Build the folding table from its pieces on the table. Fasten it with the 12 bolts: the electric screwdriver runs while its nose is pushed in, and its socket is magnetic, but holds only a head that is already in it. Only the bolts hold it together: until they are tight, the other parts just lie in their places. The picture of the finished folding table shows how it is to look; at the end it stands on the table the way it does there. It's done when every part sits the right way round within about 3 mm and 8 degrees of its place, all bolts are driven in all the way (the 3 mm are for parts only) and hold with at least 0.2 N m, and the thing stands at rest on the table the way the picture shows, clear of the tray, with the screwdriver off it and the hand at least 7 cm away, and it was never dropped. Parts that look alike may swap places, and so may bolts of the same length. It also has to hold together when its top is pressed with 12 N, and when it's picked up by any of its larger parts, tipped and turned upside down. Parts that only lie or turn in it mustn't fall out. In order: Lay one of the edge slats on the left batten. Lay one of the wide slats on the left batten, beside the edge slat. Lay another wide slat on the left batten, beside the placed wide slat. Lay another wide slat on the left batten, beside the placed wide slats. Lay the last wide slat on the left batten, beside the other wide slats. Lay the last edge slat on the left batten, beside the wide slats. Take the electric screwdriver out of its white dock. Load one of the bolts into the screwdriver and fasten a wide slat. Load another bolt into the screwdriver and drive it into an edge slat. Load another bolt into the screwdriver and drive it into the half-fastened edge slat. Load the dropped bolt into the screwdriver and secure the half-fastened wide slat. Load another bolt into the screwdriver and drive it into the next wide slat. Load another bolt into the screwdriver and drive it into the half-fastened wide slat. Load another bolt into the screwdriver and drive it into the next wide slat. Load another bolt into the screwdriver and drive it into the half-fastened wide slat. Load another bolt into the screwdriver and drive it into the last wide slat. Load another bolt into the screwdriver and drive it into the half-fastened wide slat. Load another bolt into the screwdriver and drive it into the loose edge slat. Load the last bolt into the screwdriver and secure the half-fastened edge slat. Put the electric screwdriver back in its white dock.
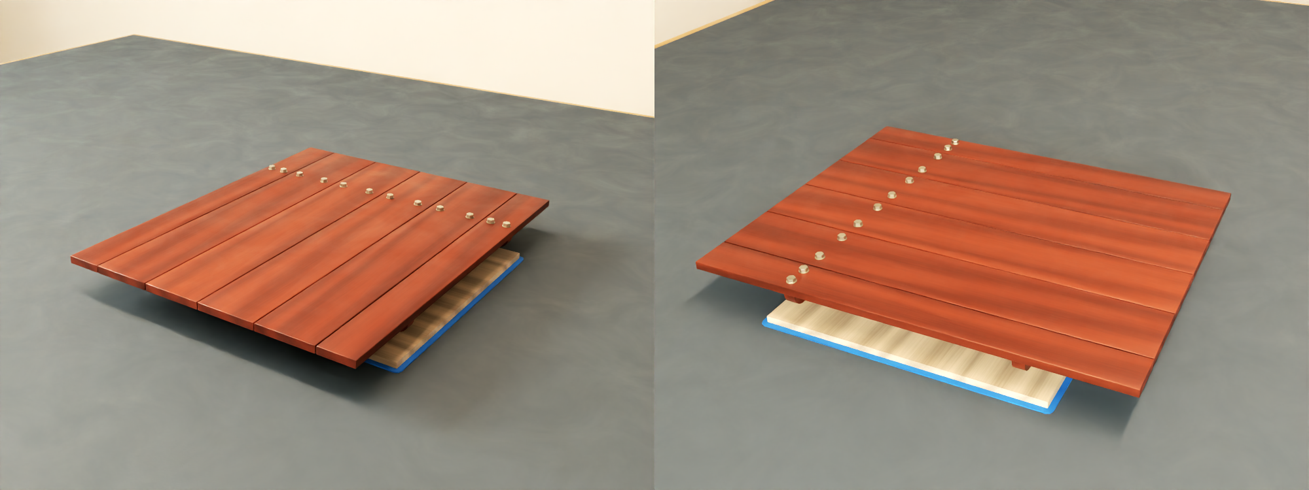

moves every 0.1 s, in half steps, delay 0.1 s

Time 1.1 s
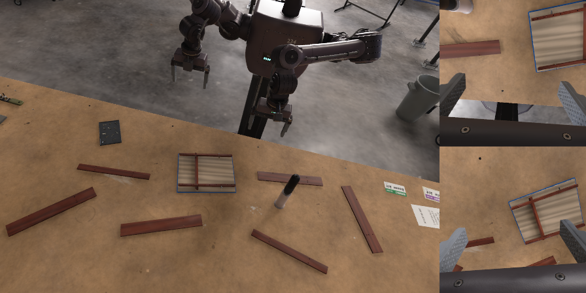C551 R497673463501600500598499479110e481597537 L569683419500600500402500522110e636609451

R504498503 L504498503
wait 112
R501498502
R495498503
R489498505498502501500
R484498508496502500500
R476498511496502500500e499502516
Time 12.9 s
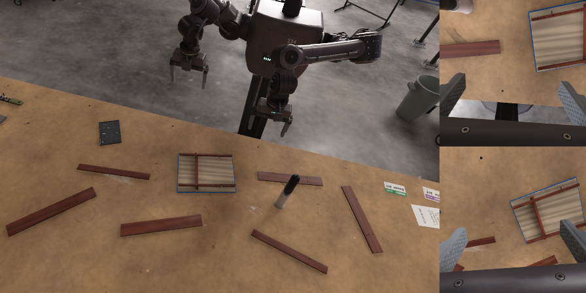C551 R494673464501600498597499478110e480599539 L570683419500600500402500522110e636609451

R471498514496502500500
R467498515496502500500e497504521
R464500517496502500500 L503500501
R460502519494502501500e495512527
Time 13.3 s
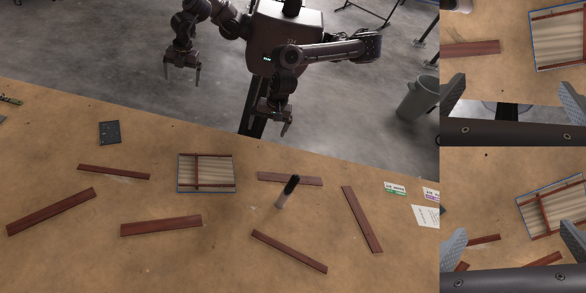C551 R486673467501600495597497476110e479600545 L569683419500600500402500522110e636608451

R457506522493502499500e495514531
R458508524492502497500
R459512526494502496500e489522534
R460518528494500496500
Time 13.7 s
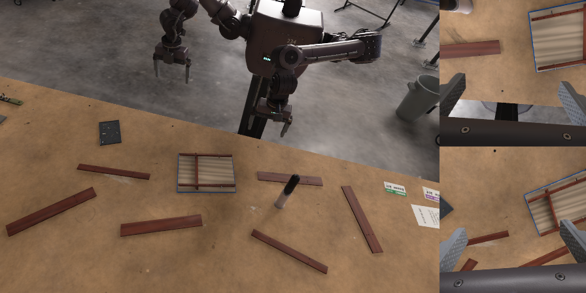C551 R477675471503599490597494475110e477606554 L569683419500600500402500522110e636609451

R463524529494498496500e491530533
R467530529493496494500
R474534525493494494500
R480542523493492494500e484544523
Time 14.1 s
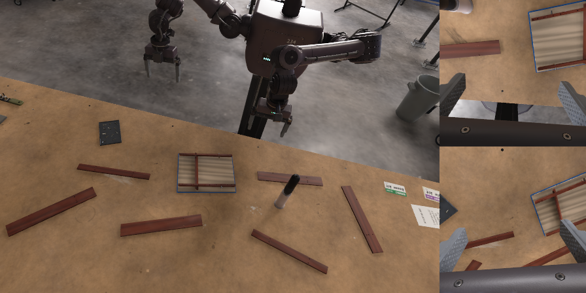C551 R469681477508598484597488478110e474614562 L569683419500600500402500522110e636609451

R487548519492490493500e483550519
R493552514494488492500e482552513
R502554510495486494500e483556506
R511556504495482494500e483558501
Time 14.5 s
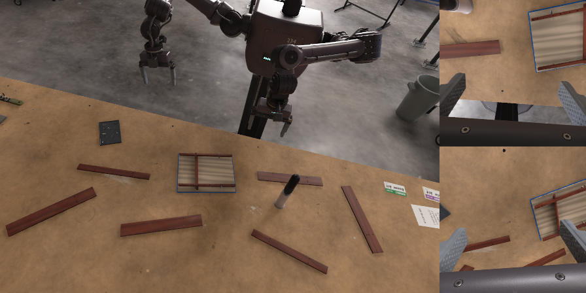C551 R466692480516597480597482487110e471625567 L569683419500600500402500522110e636609451

R517556499493478494500e482556495
R523554493493476494500e483554488
R528554489494474496500e484552479
R531554486495472498500e484550475
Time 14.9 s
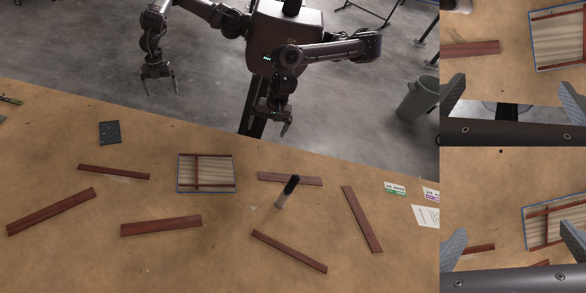C551 R470707478525595479597476508110e468637566 L569683419500600500402500522110e636608451

R535548481496470500500e486542469
R537546480496468502500
R537540480496466502500e487532462
R534536482495466504500 Le495498498
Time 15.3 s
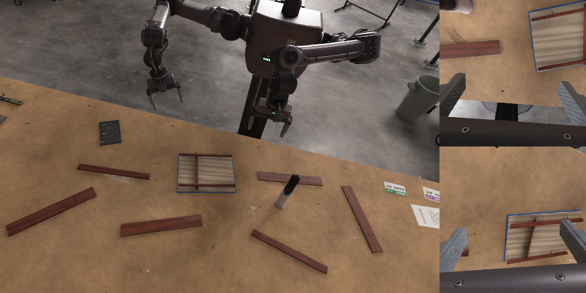C551 R477717474529594482593477529110e465644559 L569683419500600500402500522110e636609452

R530532484496466506500e489522459
R528528485497466508500
R522526485498466510500e493514457
R516520486499468512500e494498459
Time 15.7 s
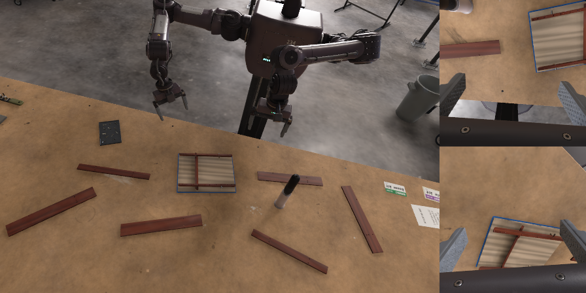C551 R483725470527595489581483556110e463647551 L569683419500600500402500522110e636609451

R511518490500470513500e495494460 Le496502500
R506514493500470513500
R497504493500466518500e497482461
R490502493500462520500
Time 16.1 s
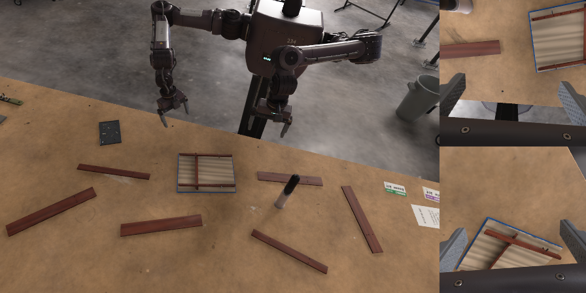C551 R485728468523597492572488569110e463647544 L569684419500600500402500522110e637608451

R487506495500470520500e498474463
R487506500501478515500 Le495508503
R487500500501480513500e502480477
R485498501503484512500 Le494510505
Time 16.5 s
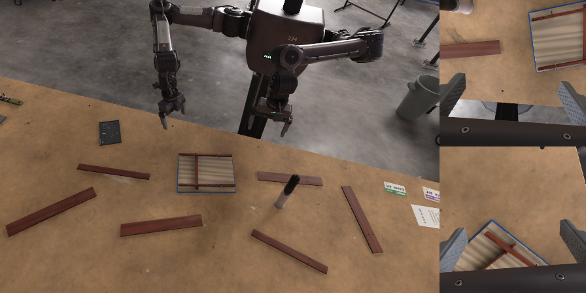C551 R482730467511599497555496583110e462643539 L570684419500600500402500522110e637608450

R484494499501486511500e504474480
R487500506502488510500 Le494510505
R488492499500490509500e504476485
R491498504501492506500
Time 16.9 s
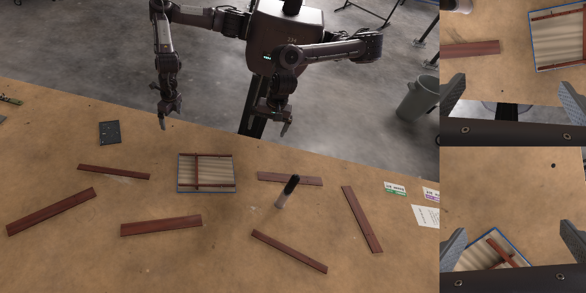C551 R478730467504600499546499589110e463640537 L569684419500600500402500522110e637609451

R492492502501496506500
R496500506502498504500
hold
hold
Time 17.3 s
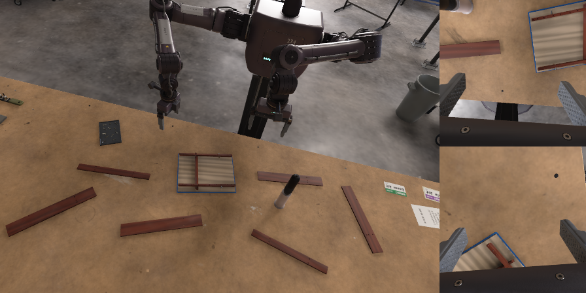C551 R476729467500600500543500590110e463639536 L569683419500600500402500522110e636609451

hold
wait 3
B500498503
B499489513
B498475527
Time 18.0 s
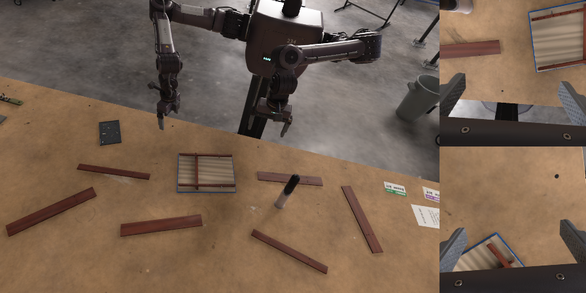C551 R476729465500600500542500591110e461639535 L570683419500600500402500520110e636609452

B498464538
B498460543
B498462541
B498470533
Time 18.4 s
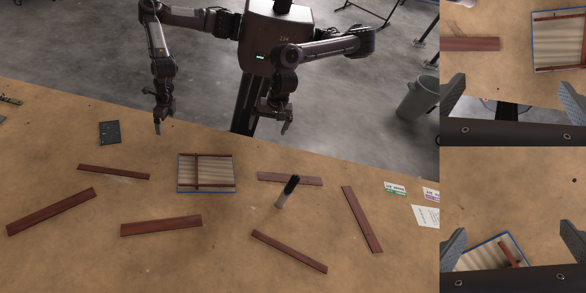C551 R469730455501600500531500595110e447639522 L568683421501600500400501508110e631609462

B499484519
B499493510
B497488516
B494475531
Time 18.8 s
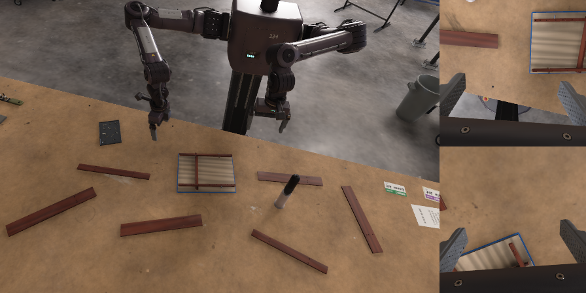C551 R470729450500600500525500597110e443639516 L572684421500600500400500502110e630609466

B492464542
R486504504 B491459545
B491462541
B493472532
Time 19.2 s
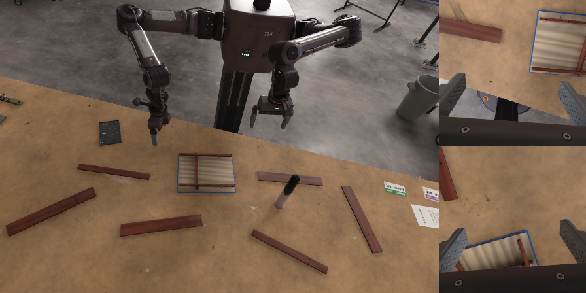C551 R466729443501600500514500599110e431639503 L570683426501600500400501491110e623609478

B497487517
hold
hold
hold
